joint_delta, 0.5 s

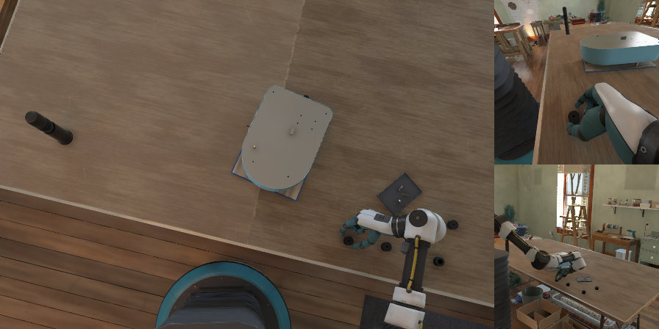R joints 16 49 68 99 -99 -44, 352 -407 26, -46 46 -76, 70 71 0, 22, tips 15 22 124, 15 73 125, 6 43 73, -10 40 65, -21 39 59. Torso joints 319. Base. Camera 341 -106 1259, 19 -1 -98, -3 -100 0

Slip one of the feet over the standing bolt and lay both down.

R513484472478495481500t500500500i500499500m500500501r500500500l500500501 B500500500
